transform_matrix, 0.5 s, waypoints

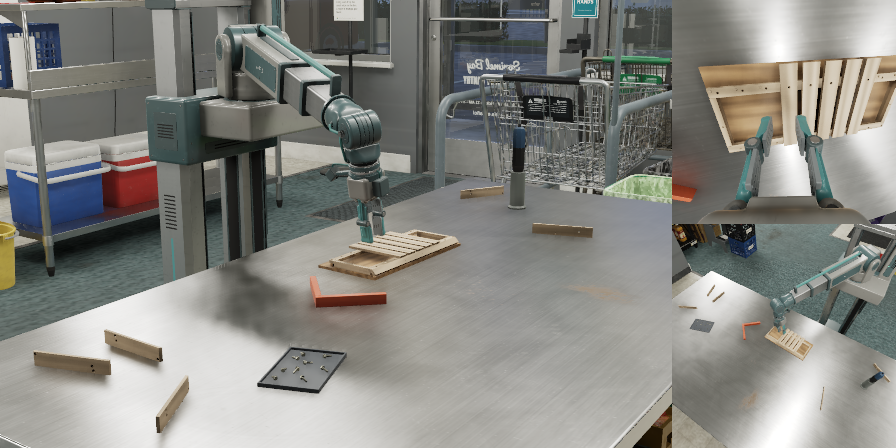R 605 -265 68, 1 19 -98, 5 98 19, 29. Base. Camera 1688 -1850 578, -58 78 -25, 80 59 -1
matrix: -0.998 0.055 0.006 0.605 0.055 0.981 0.188 -0.265 0.004 0.188 -0.982 0.068; gripper: 0.029
base: 0.000 0.000 0.000

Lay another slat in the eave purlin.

matrix: -0.998 0.055 0.005 0.605 0.055 0.980 0.190 -0.266 0.005 0.190 -0.982 0.068
base: 0.000 -0.098 0.000
